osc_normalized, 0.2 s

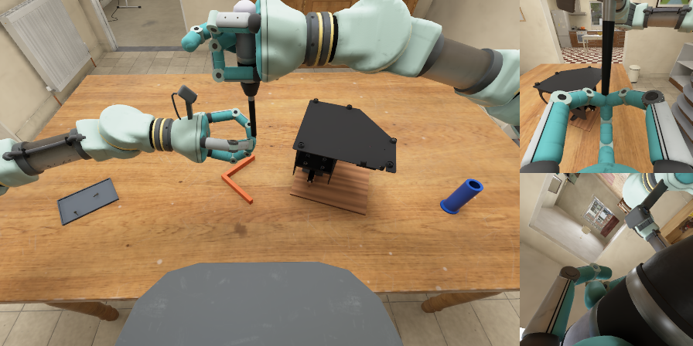R 425 90 467, 0 100 -3, -99 -1 -15, 2, tips 0 0 136, -5 -3 83, 13 -16 80. L 440 3 287, 1 -99 -10, -87 -6 50, 0, tips 0 8 132, 6 -4 132, -7 -4 132. Base. Camera 103 0 602, 63 -1 -77, -1 -100 0

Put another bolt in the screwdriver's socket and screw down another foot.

[-0.002, -0.002, -0.005, 0.000, 0.000, 0.000, 0.95, 0.000, 0.000, 0.000, 0.000, 0.000, 0.000, 0.000, 0.000, 0.000, 0.000, 0.000, 0.000, 0.000, 0.000, 0.000, 1.00, 0.000, 0.000, 0.000, 0.000, 0.000, 0.000, 0.000, 0.000, 0.000, 0.000, 0.000, 0.000]
